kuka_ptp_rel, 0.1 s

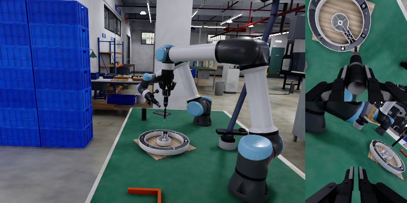R joints -35 25 100 58 76 -24, 434 -450 141, -59 72 -38, 55 69 47, 8. L joints 46 16 77 95 89 -84, 388 -117 310, 1 -3 -100, 77 -64 2, 29. Camera 462 1150 542, 1 -97 -23, -100 -2 3

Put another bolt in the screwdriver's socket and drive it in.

R: PTP_REL {A1 -0.24, A2 -1.32, A3 0.27, A4 3.43, A5 3.43, A6 -4.16}
R: GRIP(9.0)
L: PTP_REL {A1 -1.21, A2 -3.04, A3 4.04, A4 0.98, A5 -0.02, A6 -1.22}
L: GRIP(0.1)
